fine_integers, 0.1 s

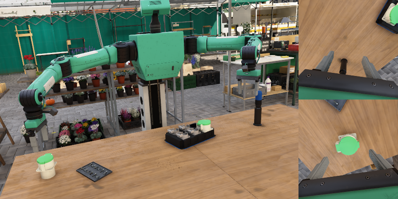R 554 -755 159, -1 1 -100, 96 -27 -1, 107. L 605 298 242, 0 0 -100, -87 -49 0, 74. Base. Camera 1671 -597 600, -92 29 -27, 32 94 -7
55434,-75462,15945,-24985,-18845,-15,10654,60477,29756,24217,-27110,15785,-21,7447,0,0,0

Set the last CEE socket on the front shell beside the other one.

55486,-75344,15378,-25038,-18874,-24,10654,60450,29799,24219,-27118,15789,-30,7447,2,-2,1
